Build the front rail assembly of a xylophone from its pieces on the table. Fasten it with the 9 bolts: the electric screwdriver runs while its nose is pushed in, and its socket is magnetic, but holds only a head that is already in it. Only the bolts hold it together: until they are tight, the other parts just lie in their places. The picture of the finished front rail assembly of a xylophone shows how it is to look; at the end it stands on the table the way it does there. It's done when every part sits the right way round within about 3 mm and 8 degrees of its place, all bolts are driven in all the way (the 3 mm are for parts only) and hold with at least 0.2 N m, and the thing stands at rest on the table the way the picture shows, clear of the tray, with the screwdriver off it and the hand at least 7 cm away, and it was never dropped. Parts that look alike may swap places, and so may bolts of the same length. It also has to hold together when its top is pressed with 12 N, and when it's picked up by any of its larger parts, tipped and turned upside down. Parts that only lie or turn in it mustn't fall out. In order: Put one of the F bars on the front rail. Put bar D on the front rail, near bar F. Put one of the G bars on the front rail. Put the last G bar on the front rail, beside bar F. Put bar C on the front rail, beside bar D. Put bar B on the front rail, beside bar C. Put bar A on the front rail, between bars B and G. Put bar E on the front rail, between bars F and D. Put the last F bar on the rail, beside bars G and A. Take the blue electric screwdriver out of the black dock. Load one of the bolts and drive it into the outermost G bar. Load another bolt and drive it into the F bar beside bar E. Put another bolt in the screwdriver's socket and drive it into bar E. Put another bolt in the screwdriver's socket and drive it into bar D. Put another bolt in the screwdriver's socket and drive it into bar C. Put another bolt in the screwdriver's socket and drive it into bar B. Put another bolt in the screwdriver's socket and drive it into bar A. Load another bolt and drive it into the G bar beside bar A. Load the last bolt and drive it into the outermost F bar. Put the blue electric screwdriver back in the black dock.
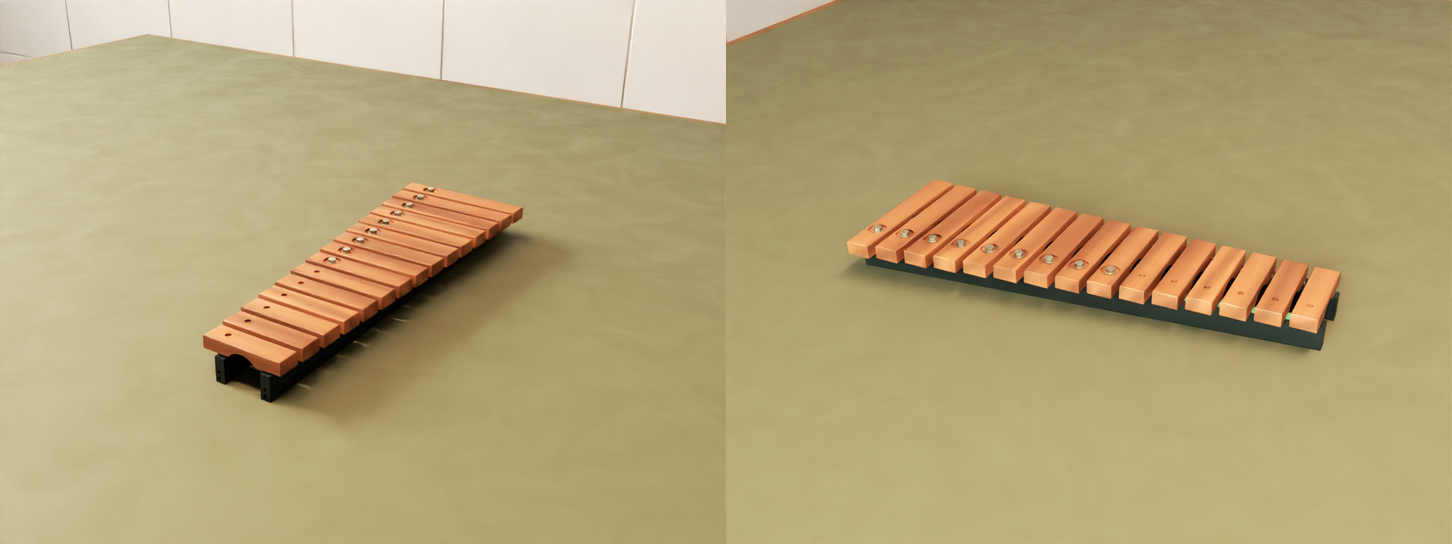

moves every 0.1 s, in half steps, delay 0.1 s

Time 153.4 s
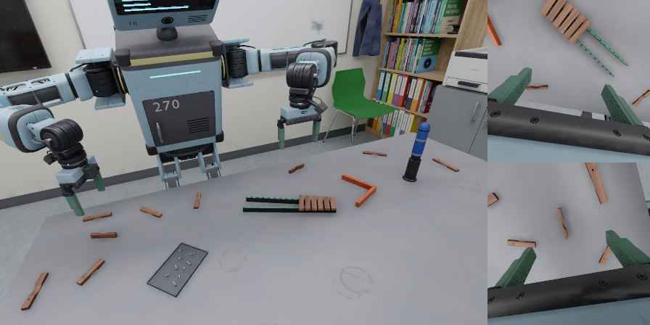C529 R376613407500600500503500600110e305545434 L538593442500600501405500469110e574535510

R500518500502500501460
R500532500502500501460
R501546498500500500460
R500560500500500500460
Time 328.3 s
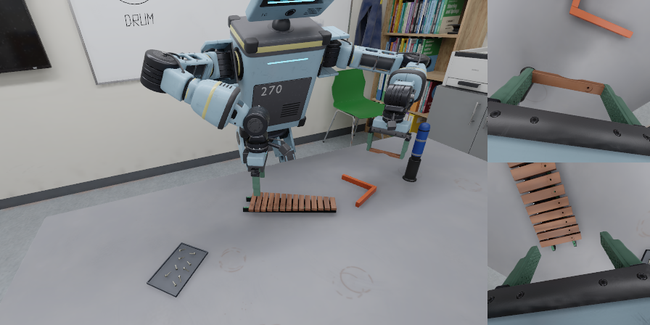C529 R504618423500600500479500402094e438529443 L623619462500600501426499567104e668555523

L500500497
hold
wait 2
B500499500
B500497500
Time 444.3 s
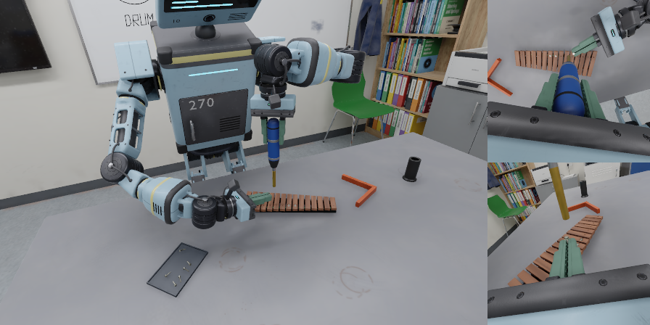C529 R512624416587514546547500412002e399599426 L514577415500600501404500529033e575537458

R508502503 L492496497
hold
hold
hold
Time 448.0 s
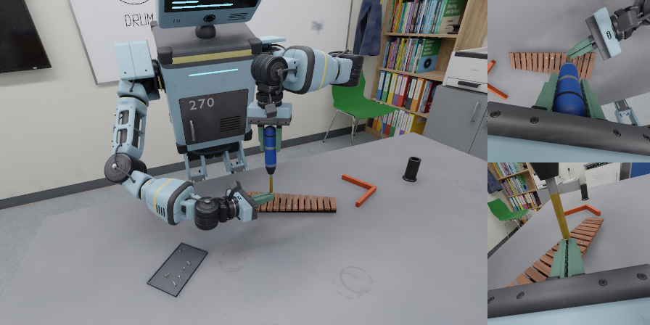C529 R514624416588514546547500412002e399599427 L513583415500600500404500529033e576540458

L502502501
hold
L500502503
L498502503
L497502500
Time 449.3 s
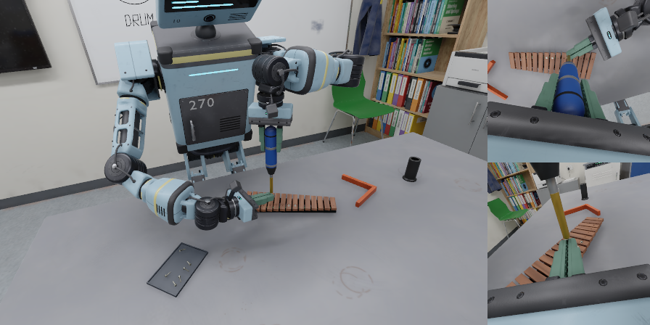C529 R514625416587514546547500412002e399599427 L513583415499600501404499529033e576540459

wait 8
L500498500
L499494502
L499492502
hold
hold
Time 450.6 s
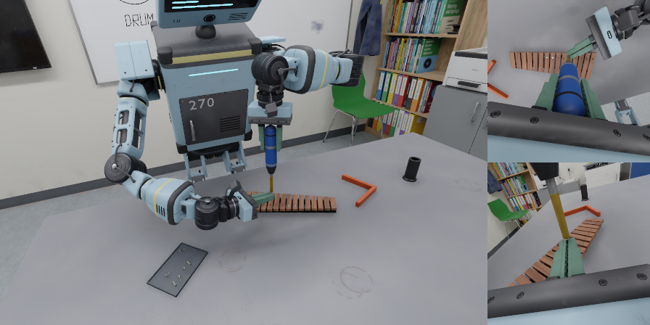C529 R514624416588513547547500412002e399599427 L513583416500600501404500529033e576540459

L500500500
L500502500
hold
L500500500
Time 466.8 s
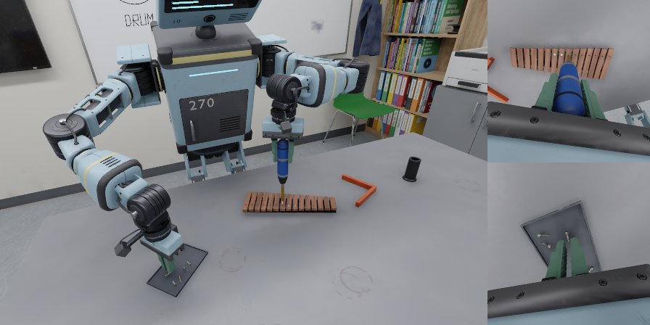C529 R440643365500600501417499555009e381561408 L523597421500600501404500529033e585547467

R498512499 L500504500
R500510500 L501500498
R500506500
L502498501
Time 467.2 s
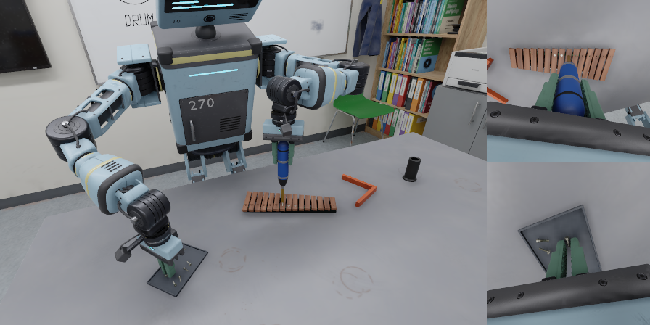C529 R440645365500600501416499555008e382562408 L523598421500600501404500529033e585548467

R499502502500500500492
L500498503
L499498502
L496498499
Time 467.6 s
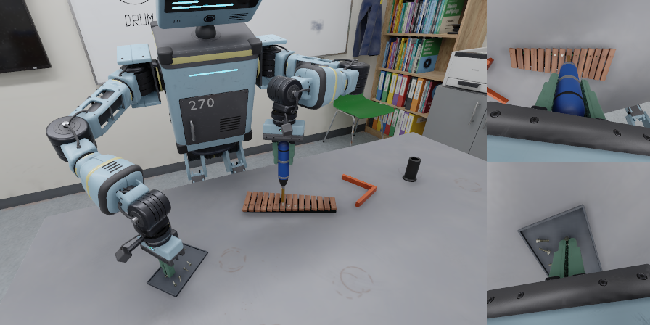C529 R440645365500600500416500555002e382562408 L523598421500600500404500529033e585548467

hold
L498498496
hold
L502498501
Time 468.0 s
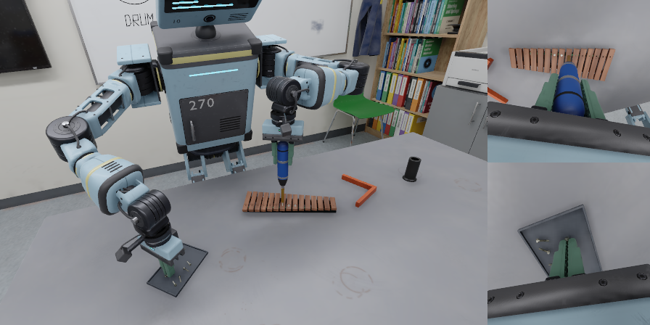C529 R440645365500600500416500555002e382562408 L523598421500600501404500529033e584548467

L502500504
hold
L500500500
hold
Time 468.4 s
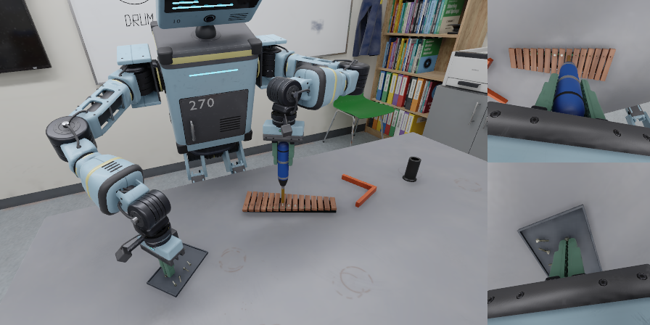C529 R440645365500600500416500555002e382562408 L523599421500600500404500529033e585548467

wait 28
R500500500
R500492500
R502482504498496499500 L498500499
R512470511496488495500
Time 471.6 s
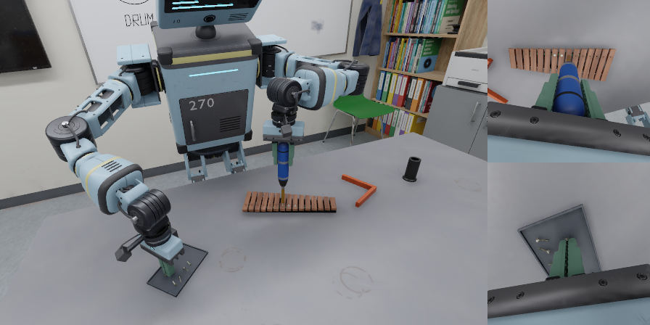C529 R440643365500600500416500554002e381561408 L523599421500600500404500529033e584548467

R526464522495478489500 L499500502
R543456536493464483500e476478502 L500502500
R557454551491450479500 L500504500
R569456565486440475500 L500502500
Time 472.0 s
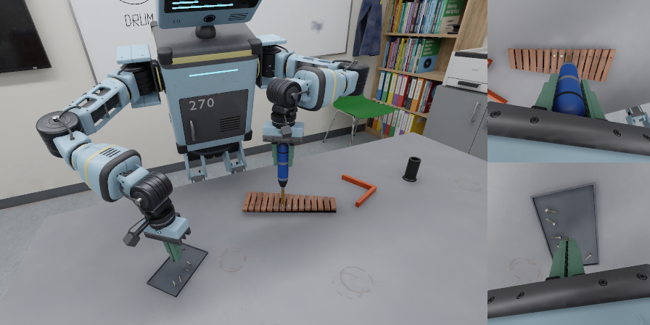C529 R448634373512599496405513530002e376557409 L523600421500600501404500529033e584549467

R576464569481436472500 L499502502
R576474569478436472500 L497500500
R574484568474440474500e495506504
R577490571470440476500
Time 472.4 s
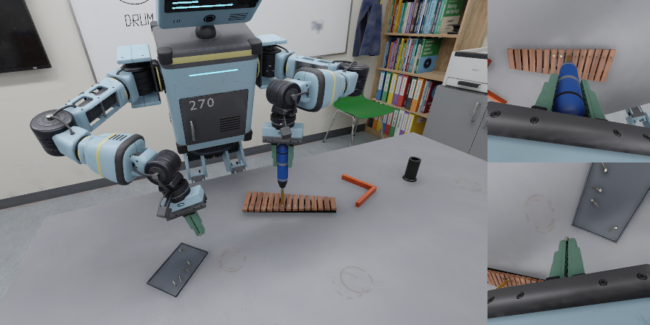C529 R465628388535593491407532480002e373558410 L522600421500600501404500529033e584549467

R581494573468440477500 L502500497
R583498577463442476500 L504500498
R581496573459444475500 L504500501
R578496573458448477500 L502500504
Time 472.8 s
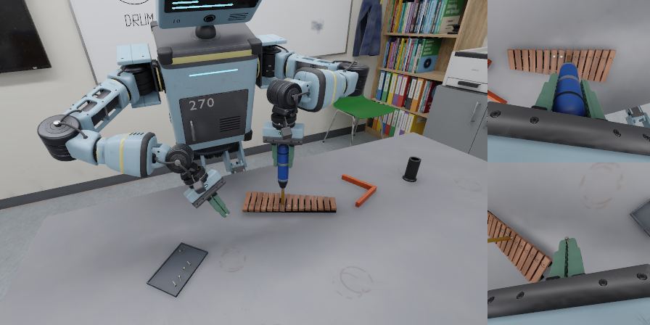C529 R482627404555582487433535434002e377564410 L523600421500600500404500529033e585549467

R576496572456452478500 L499500504
R579496572451454479500 L498500503
R578498569451456479500
R572504557458464482500 L497500500
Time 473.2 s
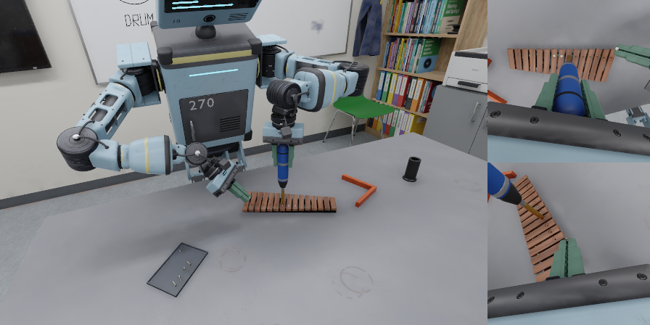C529 R499627420573567484466514407002e386574411 L523600421500600500404500529033e585549467

R561512539468474487500 L497500498
R549522521480486493500 L498500496
R538528505492494497500 L501500496
R531532495497498498500 L503500500
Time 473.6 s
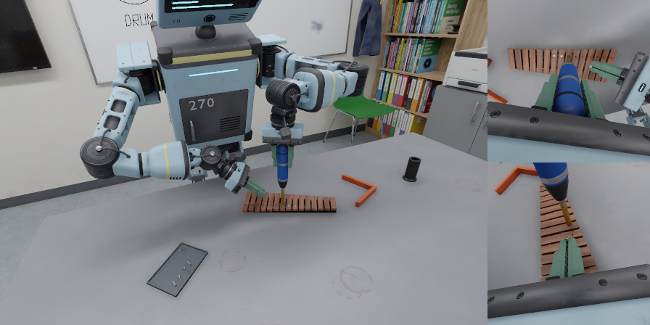C529 R510631426579559483479500402002e395581413 L523600421501600501404500529033e584549467

R525530493
R515524496
R508518499 L499500502
R501514498
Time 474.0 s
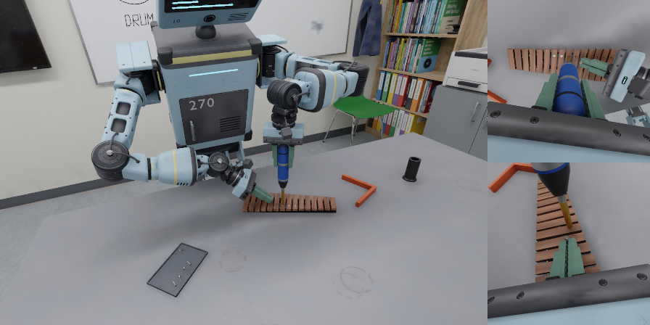C529 R514636425579558483479500402002e398585415 L523600421500600501404500529033e584549467

R498510499
hold
R498508499500500503500
hold
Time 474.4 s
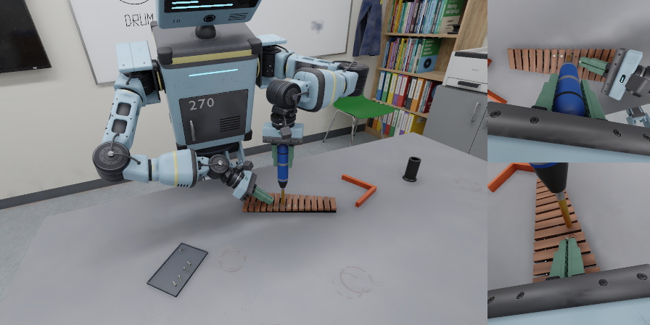C529 R514637425580558483479500402002e398585415 L523600421500600500404500529033e584549467

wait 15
L500502500
L500506500
L500510500
L500512500
L501514498
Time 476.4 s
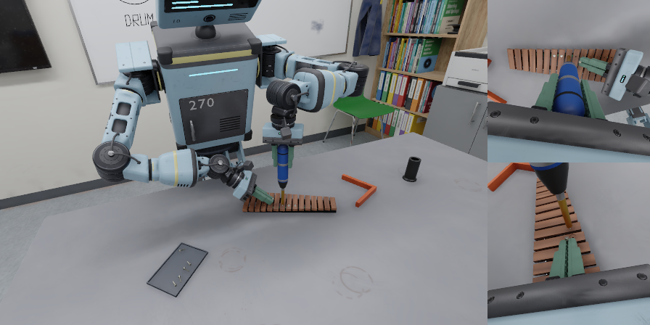C529 R514637425580558483480499402002e399585415 L523601421500600500404500529033e584550467

hold
hold
L500512500
hold
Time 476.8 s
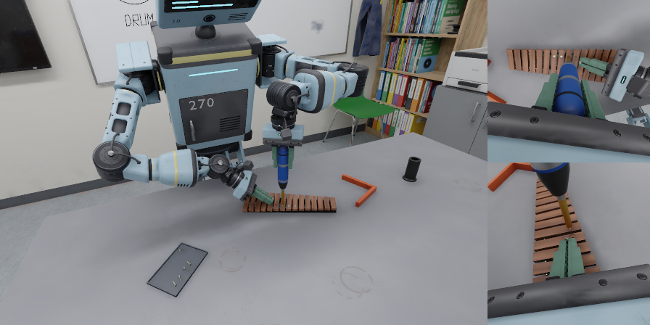C529 R514637425580558483480499402002e399585415 L523601421500600501404500529033e584550467

hold
hold
hold
hold
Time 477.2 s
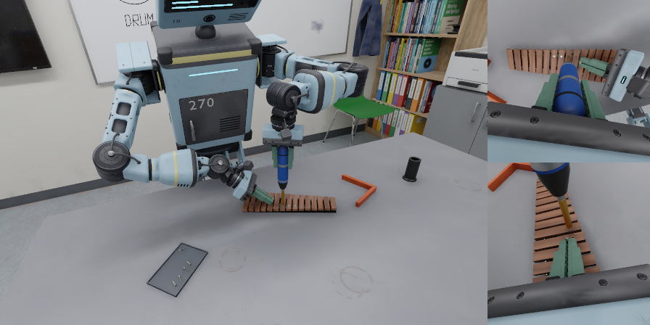C529 R514637425580558483480499402002e399585415 L523601421500600501404500529033e584550467

hold
L500510500
hold
L500510500
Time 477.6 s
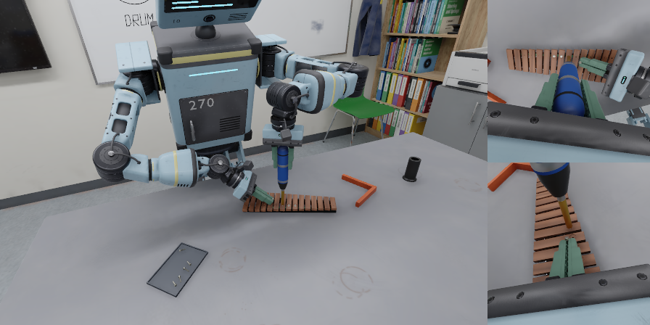C529 R514637425580558483480499402002e399585415 L523602421500600501404500529033e584550467

hold
L500510500
hold
L500510500
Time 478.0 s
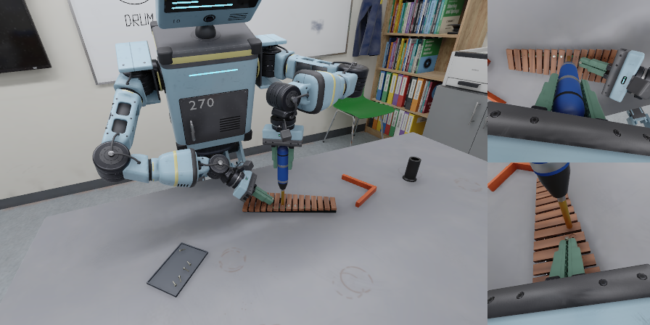C529 R514637425580558483480499402002e399585415 L523602421500600501404500529033e584550467

hold
L500510500
hold
L500510500
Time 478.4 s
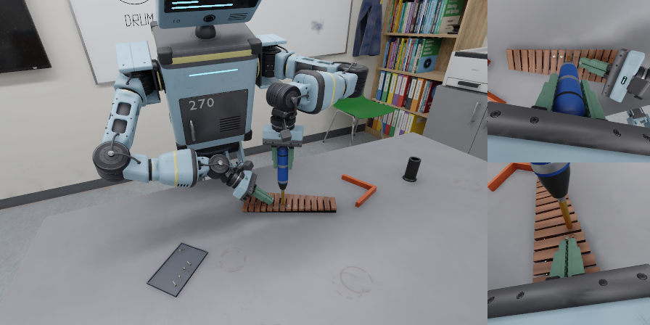C529 R514637425580558483480499402002e399585415 L523602421500600501404500529033e584550467

hold
L500512500
hold
hold
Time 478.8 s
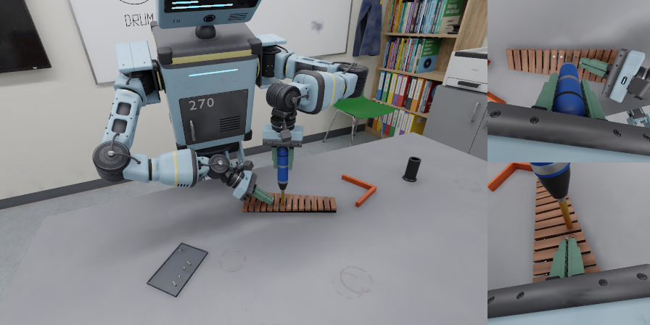C529 R514637425580558483480499402002e399585415 L523602421500600501404500529033e584550467

hold
hold
hold
hold
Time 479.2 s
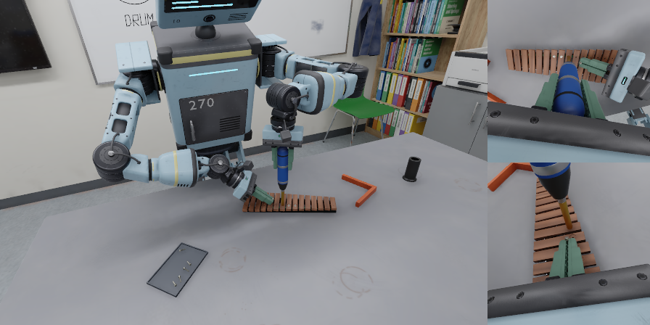C529 R514637425580558483480499402002e399585415 L523602421500600501404500529033e584550467

L500512500
hold
hold
hold
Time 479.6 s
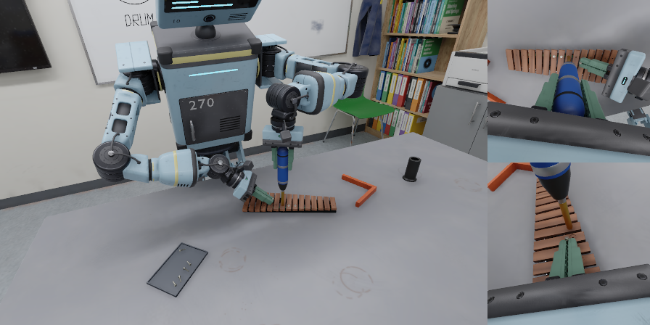C529 R514637425580558483480499402002e399585415 L523602421500600501404500529033e584550467

hold
hold
hold
hold
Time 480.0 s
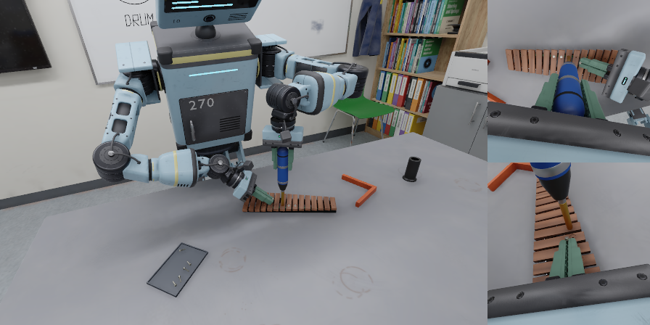C529 R514637425580558483480499402002e399585415 L523603421500600501404500529033e584550467

L500510500
hold
hold
hold
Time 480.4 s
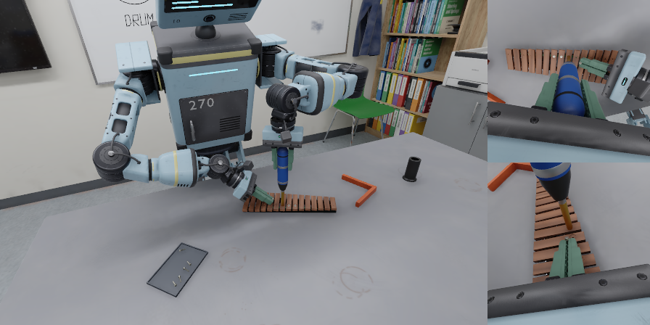C529 R514637425580558483480499402002e399585415 L523603421500600501404500528033e584551467

hold
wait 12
L501508498
L501504498
L500498500
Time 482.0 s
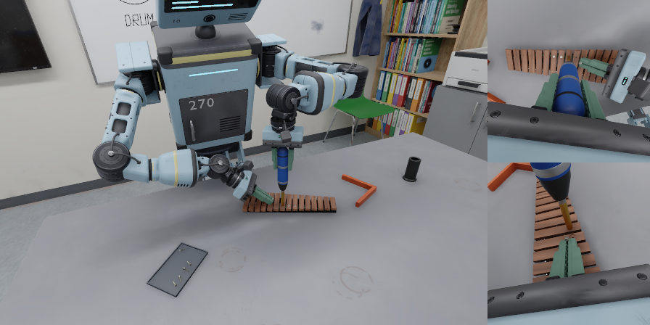C529 R514637425580558483480499402002e399585415 L523603421500600501404500529033e584550467

L500492500
L500488500
L500480500
L500468500e501478498
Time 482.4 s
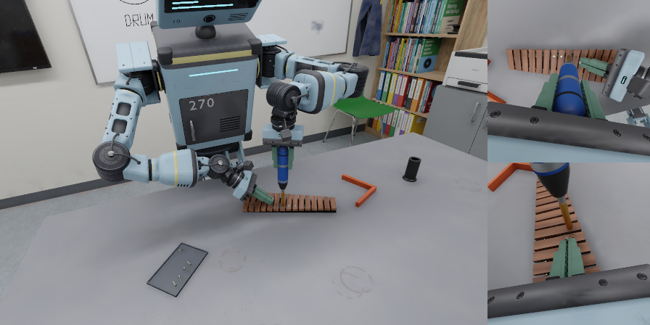C529 R514637425580558483480500402002e398585415 L523601421500600501404500529033e584549467

R497504500 L500458500
R496500502 L498444499
R492488501501500496500 L496440499
R484476501497500488500 L490442500
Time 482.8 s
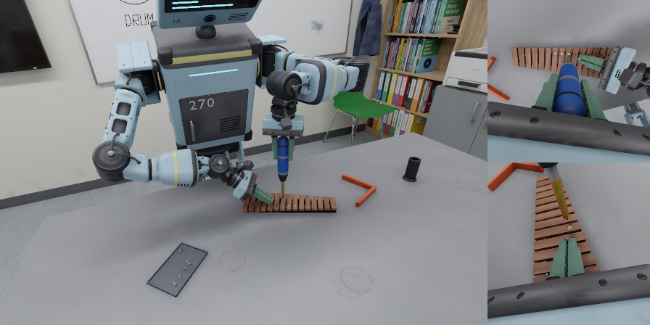C529 R514637425579558483479500402002e397585415 L523591421500600500404500529033e584544466

R474468501496500475500 L479450502
R468460504494500461500 L468462504
R464460501490500453500 L459470502
R470464498489502450500 L453476503e472480474
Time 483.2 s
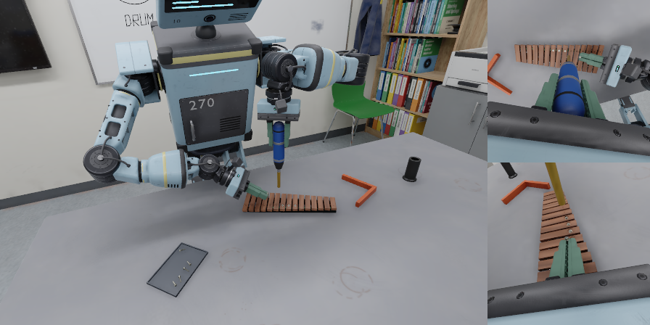C529 R508629425590539481479501402002e382594426 L517581421500600500404500529033e580539462

R481474499490500459500 L455480504
R497488498493500475500 L461482506
R508496496497502488500 L470486503
R512500497 L482492502
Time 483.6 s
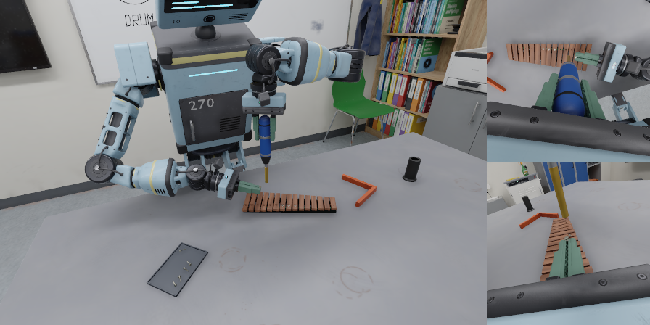C529 R506624424597515479479500402002e377605441 L508577422500600500404500529033e575536458

L490496500
R503500500
hold
hold
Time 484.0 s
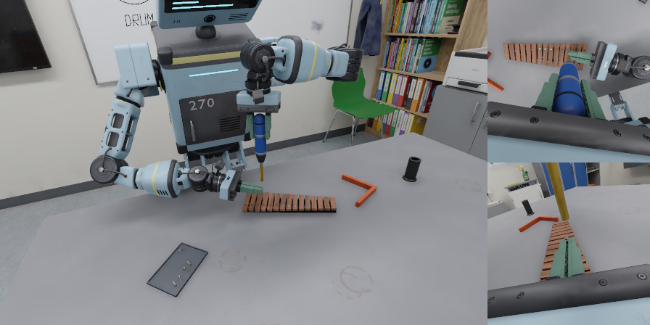C529 R507624424597514479479500402002e378606442 L506577422500600500404500529033e574536457

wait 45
L500500500
L500504503
L501512506
L501518506
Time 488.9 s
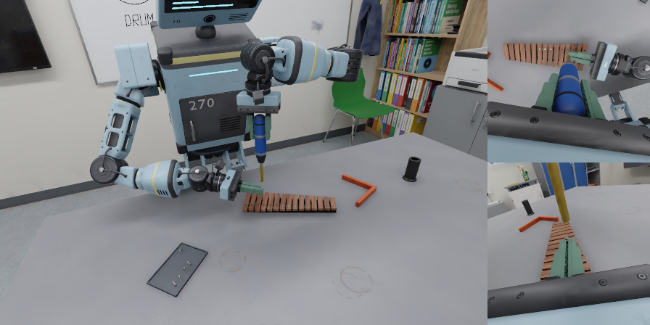C529 R507624424597514479479500402002e378606442 L506578423500600500404500529033e574537457

L501518506
L499516504
L500512503
L500508500
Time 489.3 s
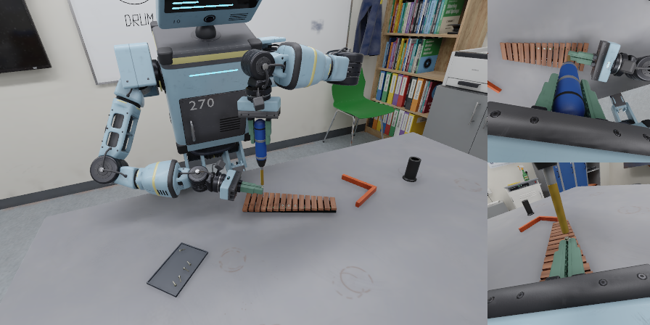C529 R507624424597514479479500402002e378606442 L506582424500600501404500529033e575539457

L500504500
hold
L500500500
hold
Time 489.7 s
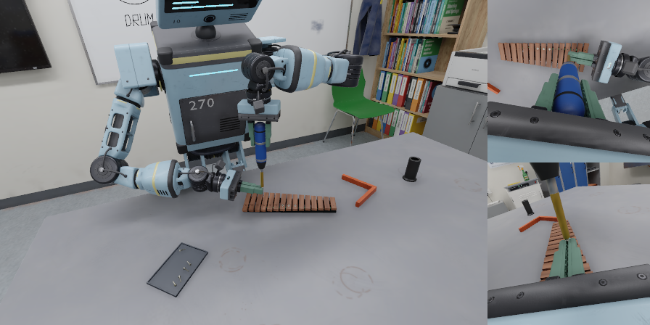C529 R507624424597514479479500402002e378606442 L506583424500600501404500529033e575540458

L502500501
L502500501
L502500501
L500500503
L498500503
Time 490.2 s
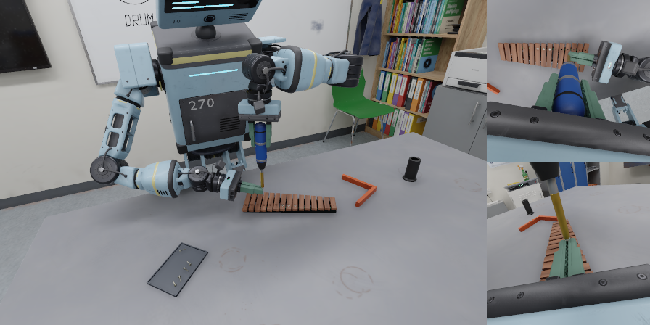C529 R507624424597514479479500402002e378606442 L507583424500600500404500529033e575540458

L497500500
L497498498
hold
L500500497
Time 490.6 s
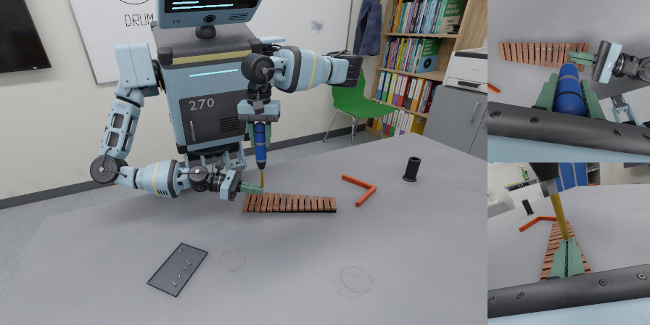C529 R507624424597514479479500402002e378606442 L506583424501600501404500529033e574540457

L502500497
hold
hold
hold
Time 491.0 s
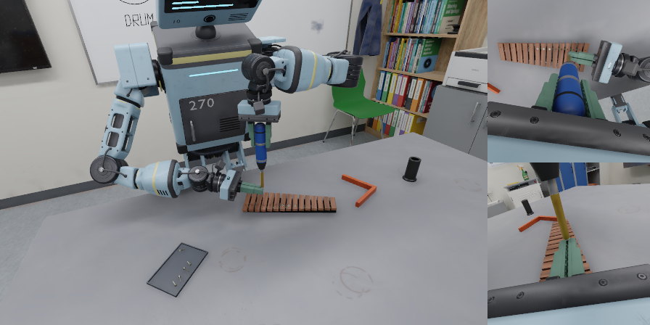C529 R507624424597514479478500402002e378606442 L507583423500600501404500529033e575540457

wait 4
R500498500
hold
hold
hold
L500500500
L499504502
L498508503
L498510503
L499510502
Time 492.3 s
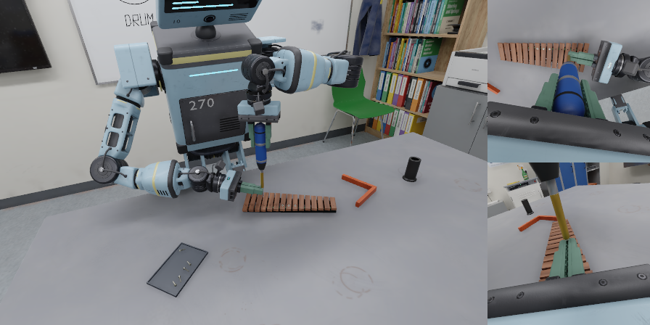C529 R507625424597514479478500402002e378606441 L506584424500600501404500529033e575541457

hold
hold
L500500500
L499496502
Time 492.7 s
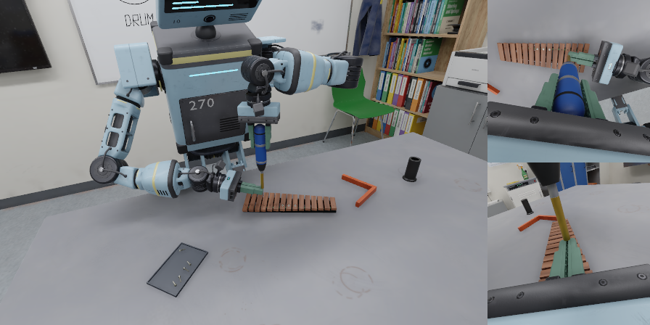C529 R507625424597514479479500402002e378606441 L506585424501600500404500529033e575541457

L499496502
L499496502
L500496500
hold
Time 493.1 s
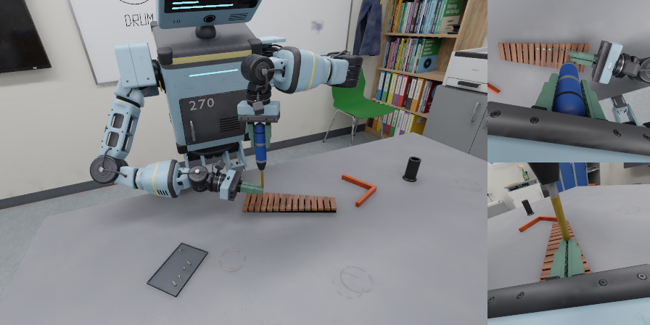C529 R507624424597514479479500402002e378606442 L506584424501600500404500529033e574540457

hold
hold
hold
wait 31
R500502500500498500514
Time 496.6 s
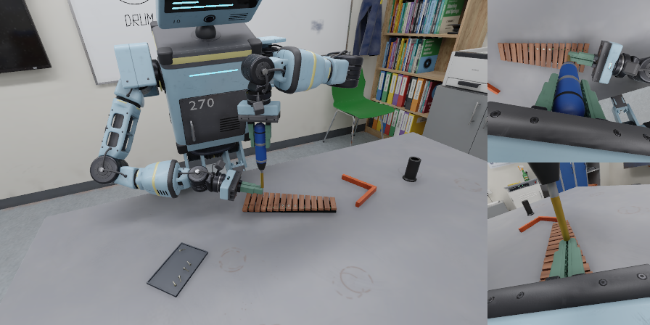C529 R507624424597514479479500402002e378606442 L506584424500600500404500529033e575540457

R500502500500498500513
R500500500
hold
R497498500
R490498503
